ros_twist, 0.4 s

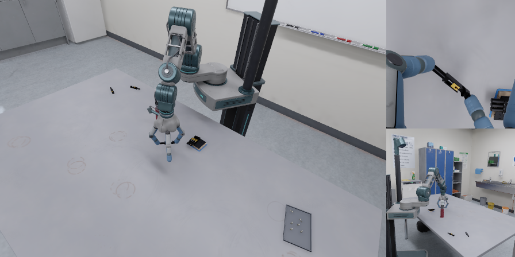R 440 314 62, 0 1 -100, -98 20 0, 66, tips 0 -42 157, 114 0 146, 0 43 158, -114 0 146. Base. Camera 633 988 785, -32 -67 -67, -93 37 7

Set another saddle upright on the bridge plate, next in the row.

twist: {linear: {x: -0.203, y: 0.027, z: 0.001}, angular: {x: -0.01, y: -0.01, z: 0.94}}
gripper: {position: 0.052}
thumb: {thumb_x: 0.000, thumb_y: 0.000, thumb_z: 0.000}
index: {index_x: 0.000, index_y: 0.000, index_z: 0.000}
middle: {middle_x: 0.000, middle_y: 0.000, middle_z: 0.000}
ring: {ring_x: 0.000, ring_y: 0.000, ring_z: 0.000}
cmd_vel: {linear: {x: 0.000, y: 0.000}, angular: {z: 0.000}}
